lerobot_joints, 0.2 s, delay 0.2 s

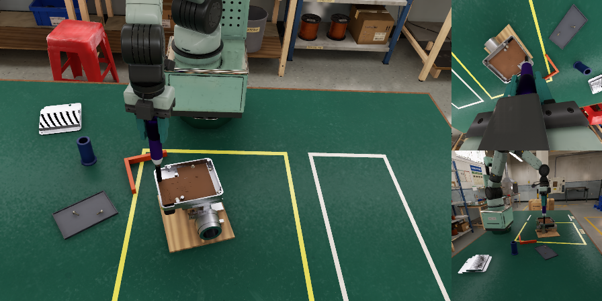R joints 29 26 23 108 -13 49 11, 442 -111 286, 0 0 -100, -18 -98 0, 35. Camera 1090 14 869, -72 4 -70, 1 100 5
{"j1.pos": 28.7, "j2.pos": 25.9, "j3.pos": 23.2, "j4.pos": 107.7, "j5.pos": -12.9, "j6.pos": 49.3, "j7.pos": 11.4, "grip.pos": 37}

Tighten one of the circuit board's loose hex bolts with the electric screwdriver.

{"j1.pos": 28.6, "j2.pos": 26.4, "j3.pos": 23.0, "j4.pos": 107.9, "j5.pos": -13.1, "j6.pos": 48.8, "j7.pos": 11.5, "grip.pos": 28}
